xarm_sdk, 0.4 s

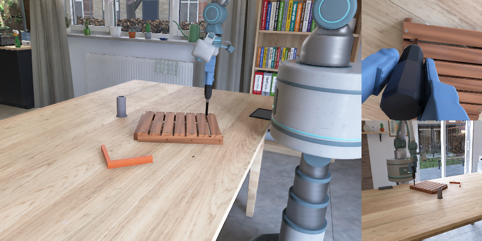R 426 7 179, 4 1 -100, -22 97 0, 29. Base. Camera 65 1122 405, 37 -87 -32, -92 -40 3
arm.set_servo_cartesian([426.1, 6.8, 179.2, 179.8, 2.2, -167.2])
arm.set_gripper_position(274)
base.move(0.0, 0.0, 0.0)

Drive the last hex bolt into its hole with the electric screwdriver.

arm.set_servo_cartesian([425.8, 7.1, 184.0, 179.8, 2.0, -167.1])
arm.set_gripper_position(0)
base.move(0.0, -0.1, 0.0)
